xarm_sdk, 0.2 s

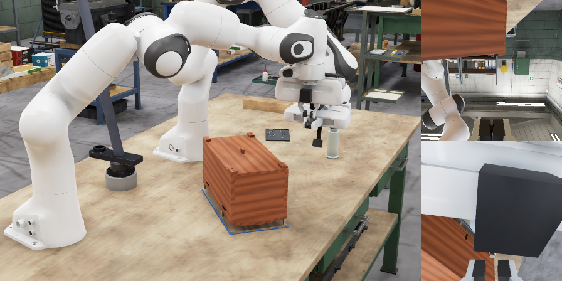R 545 214 260, 0 0 -100, 99 11 0, 12. L 546 225 221, -3 -99 -15, 100 -3 0, 2. Camera 1131 -1455 757, -46 83 -32, 88 48 -1
right.set_servo_cartesian([544.9, 214.3, 259.6, -180.0, 0.0, 96.1])
right.set_gripper_position(123)
left.set_servo_cartesian([545.8, 224.6, 220.9, -179.8, 81.4, 88.4])
left.set_gripper_position(20)

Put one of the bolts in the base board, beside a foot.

right.set_servo_cartesian([545.1, 213.6, 250.0, -180.0, -0.1, 96.1])
left.set_servo_cartesian([545.8, 224.7, 220.9, -179.9, 81.4, 88.2])
left.set_gripper_position(0)
